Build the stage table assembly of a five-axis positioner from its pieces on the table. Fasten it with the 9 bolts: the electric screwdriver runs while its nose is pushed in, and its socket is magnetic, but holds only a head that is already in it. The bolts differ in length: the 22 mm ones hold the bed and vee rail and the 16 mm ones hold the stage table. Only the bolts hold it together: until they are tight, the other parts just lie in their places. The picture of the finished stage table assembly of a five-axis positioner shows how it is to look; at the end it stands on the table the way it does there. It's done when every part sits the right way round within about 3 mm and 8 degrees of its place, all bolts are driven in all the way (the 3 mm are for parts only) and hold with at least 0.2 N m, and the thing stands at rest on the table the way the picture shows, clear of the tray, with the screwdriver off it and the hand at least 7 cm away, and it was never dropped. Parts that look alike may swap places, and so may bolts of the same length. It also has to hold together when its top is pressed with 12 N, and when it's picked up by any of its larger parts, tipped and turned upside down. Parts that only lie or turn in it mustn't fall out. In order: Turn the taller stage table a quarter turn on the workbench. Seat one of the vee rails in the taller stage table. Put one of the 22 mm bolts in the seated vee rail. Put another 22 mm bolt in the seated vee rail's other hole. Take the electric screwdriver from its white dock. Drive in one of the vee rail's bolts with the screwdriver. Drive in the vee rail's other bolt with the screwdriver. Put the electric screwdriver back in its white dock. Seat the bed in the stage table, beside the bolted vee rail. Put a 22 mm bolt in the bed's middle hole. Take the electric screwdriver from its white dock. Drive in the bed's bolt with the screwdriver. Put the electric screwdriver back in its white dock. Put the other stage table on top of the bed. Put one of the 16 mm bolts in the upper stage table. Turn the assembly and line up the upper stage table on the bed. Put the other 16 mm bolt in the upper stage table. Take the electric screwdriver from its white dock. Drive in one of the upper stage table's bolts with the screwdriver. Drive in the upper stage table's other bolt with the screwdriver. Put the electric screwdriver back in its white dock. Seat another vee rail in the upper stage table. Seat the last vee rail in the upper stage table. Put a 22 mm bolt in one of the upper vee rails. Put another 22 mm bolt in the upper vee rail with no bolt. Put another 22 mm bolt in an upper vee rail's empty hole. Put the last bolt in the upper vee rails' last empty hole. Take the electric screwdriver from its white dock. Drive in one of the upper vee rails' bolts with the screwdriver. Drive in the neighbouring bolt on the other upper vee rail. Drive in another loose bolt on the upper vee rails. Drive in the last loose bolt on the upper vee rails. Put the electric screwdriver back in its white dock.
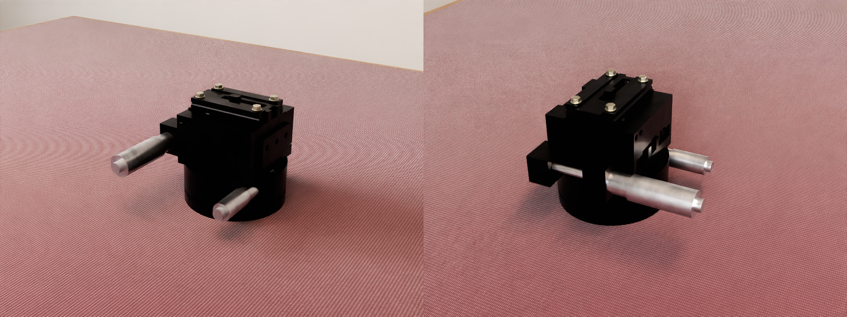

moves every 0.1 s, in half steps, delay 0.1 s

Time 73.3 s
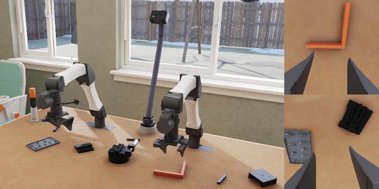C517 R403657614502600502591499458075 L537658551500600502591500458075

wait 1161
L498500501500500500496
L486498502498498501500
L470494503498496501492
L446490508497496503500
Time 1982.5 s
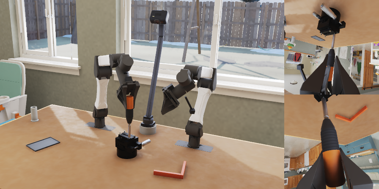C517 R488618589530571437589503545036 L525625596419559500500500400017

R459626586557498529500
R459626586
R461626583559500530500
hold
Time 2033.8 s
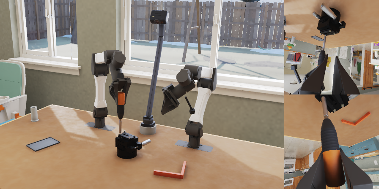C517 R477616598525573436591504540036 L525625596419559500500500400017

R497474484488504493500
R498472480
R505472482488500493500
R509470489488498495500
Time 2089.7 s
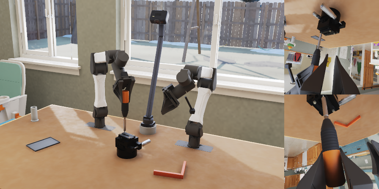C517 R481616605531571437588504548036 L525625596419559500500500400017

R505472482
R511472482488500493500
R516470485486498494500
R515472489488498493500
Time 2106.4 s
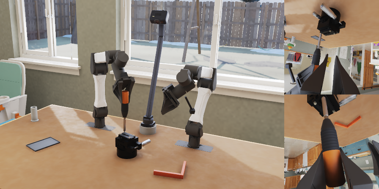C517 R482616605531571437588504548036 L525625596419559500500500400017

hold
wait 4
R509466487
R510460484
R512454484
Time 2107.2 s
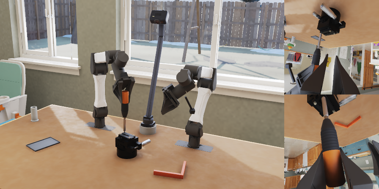C517 R482616605531571437588504548036 L525625596419559500500500400017

R510452486
hold
R507458489
hold
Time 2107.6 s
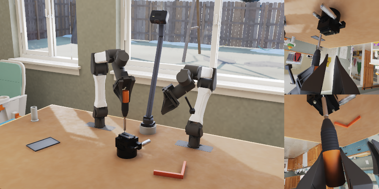C517 R482615604531572438588504548036 L525625596419559500500500400017

R509466487
R510470484488500493500
R509474483
R509474483
R511474488489500493500
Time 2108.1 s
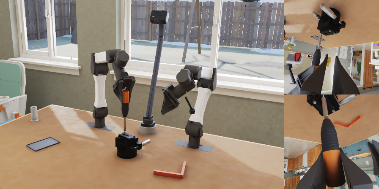C517 R482616604531572438588504548036 L525625596419559500500500400017

R514478492490498495500
R508478491
R505476494492500494500
R500476492492502494500
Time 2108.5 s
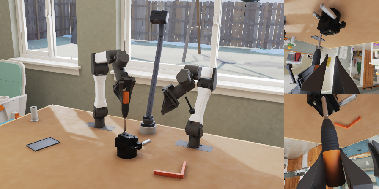C517 R482616604531573438588504548036 L525625596419559500500500400017

R499474490490502495500
R500474487
R504472484488502493500
R508472485488500493500
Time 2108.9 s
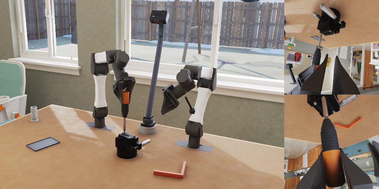C517 R482617604530573438588504547036 L525625596419559500500500400017

R513470488
R512470490488498493500
R513470494489498493500
R509472495490498495500
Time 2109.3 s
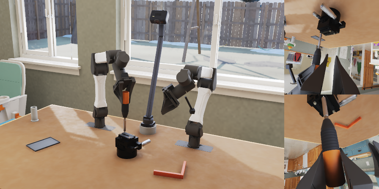C517 R482617604531573438588504548036 L525625596419559500500500400017

R503472497490500495500
R498472492490502495500
R495472489490504495500
R498470486489502493500
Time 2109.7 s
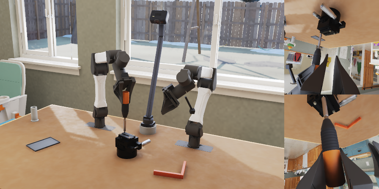C517 R482617604530573438588504547036 L525625596419559500500500400017

R501470483488502493500
R506470486
R508470491488500493500
hold
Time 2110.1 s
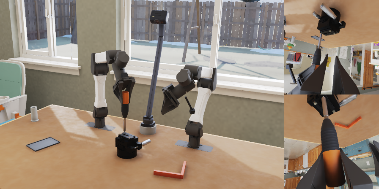C517 R482617604530573438588503547036 L525625596419559500500500400017

R505470490
R505470490488500495500
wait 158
R502484499494500495500
R494510514504500501500
R487538533514500506500
R479566548524500511500
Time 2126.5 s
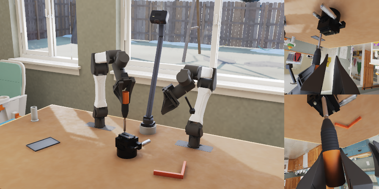C517 R482617604530573438588503547036 L525625596419559500500500400017

R469590562537500518500
R461612579549500525500
R457620586554500527500
R459618584556502527500
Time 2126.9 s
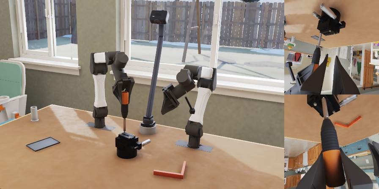C517 R481618606531571437588503547036 L525625596419559500500500400017

hold
hold
hold
R460616581
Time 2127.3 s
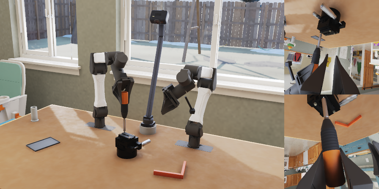C517 R481618606531571437588503547036 L525625596419559500500500400017

R460616581
R462616583
hold
hold
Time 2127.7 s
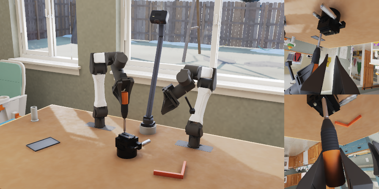C517 R481619606532570436588503547036 L525625596419559500500500400017

R460616581
hold
hold
R460616581
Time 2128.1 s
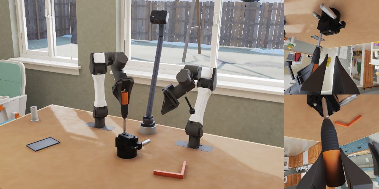C517 R481619606531570436588503547036 L525625596419559500500500400017

hold
hold
hold
hold
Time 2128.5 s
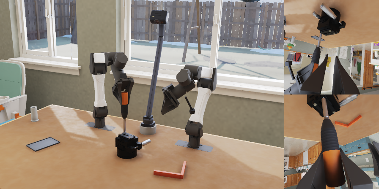C517 R481619606531570436588503547036 L525625596419559500500500400017

hold
hold
hold
R461614583
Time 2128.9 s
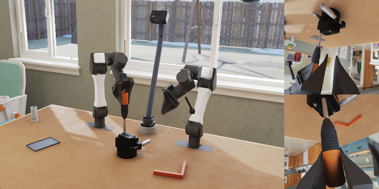C517 R481619606531571436588503547036 L525625596419559500500500400017

hold
R458614582
hold
hold
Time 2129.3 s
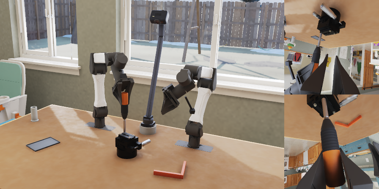C517 R481619606531571436588503547036 L525625596419559500500500400017

hold
R461614583
hold
hold
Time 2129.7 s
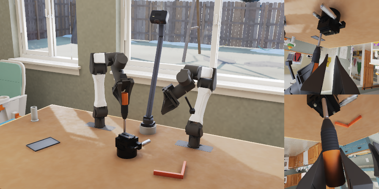C517 R481620606531571437588503547036 L525625596419559500500500400017

R459614584
hold
R459616584
hold
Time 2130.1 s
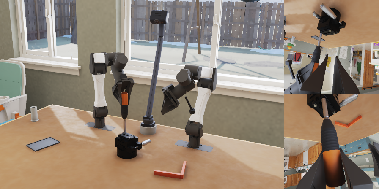C517 R481620606531570436588503547036 L525625596419559500500500400017

hold
hold
R459616584
hold
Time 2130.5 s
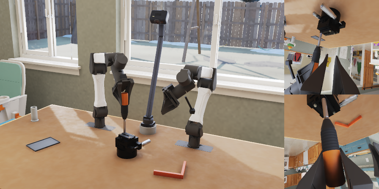C517 R481620606531570436588503547036 L525625596419559500500500400017

R461616583
hold
hold
hold
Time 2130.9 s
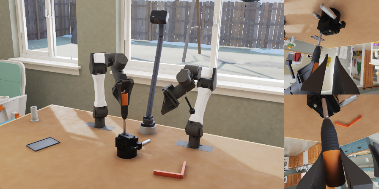C517 R481620606531570436588503547036 L525625596419559500500500400017

hold
R461614583
hold
hold
